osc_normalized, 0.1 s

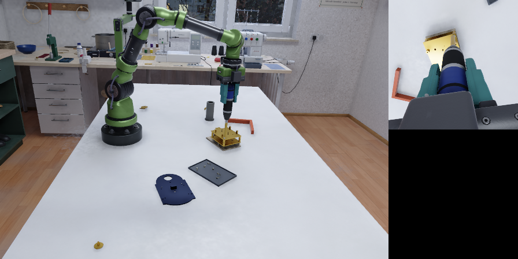R 426 -101 216, 0 -2 -100, -93 -38 1, 35. Camera 222 -1189 571, 7 91 -41, 100 -5 4

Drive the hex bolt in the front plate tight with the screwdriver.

[0.000, 0.000, 0.000, 0.000, 0.000, 0.000, 0.99]
